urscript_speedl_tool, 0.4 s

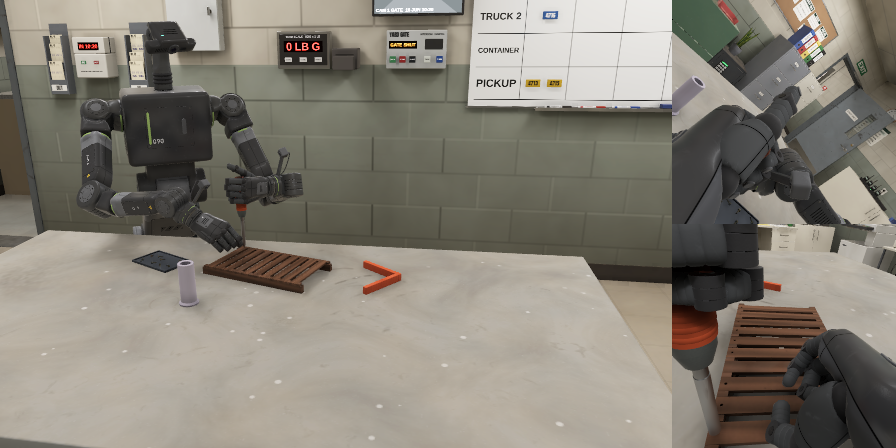R -285 570 1537, 53 82 24, 65 -21 -73, 6, tips 17 32 106, 18 62 108, 7 43 74, -10 40 66, -21 39 60. L -338 397 1613, -100 -6 5, 5 9 99, 0, tips 67 -94 80, 22 -44 75, 5 -39 71, -11 -37 69, -29 -46 74. Base. Camera 618, 0 31 95, 100 1 0

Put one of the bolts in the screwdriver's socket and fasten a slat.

speedl(in_tool([0.000, 0.000, 0.000, 0.00, 0.00, 0.00]), a=5) # right
rq_move(239) # right
set_thumb([0.000, 0.000, 0.000]) # right
set_index([0.000, 0.000, 0.000]) # right
set_middle([0.000, 0.000, 0.000]) # right
set_ring([0.000, 0.000, 0.000]) # right
set_little([0.000, 0.000, 0.000]) # right
speedl(in_tool([-0.007, 0.001, -0.001, 0.00, 0.00, 0.00]), a=5) # left
rq_move(255) # left
set_thumb([0.000, 0.000, 0.000]) # left
set_index([-0.001, 0.002, -0.001]) # left
set_middle([0.000, 0.002, -0.001]) # left
set_ring([0.000, 0.000, -0.002]) # left
set_little([0.000, 0.000, 0.000]) # left
set_base([0.000, 0.000, 0.000])
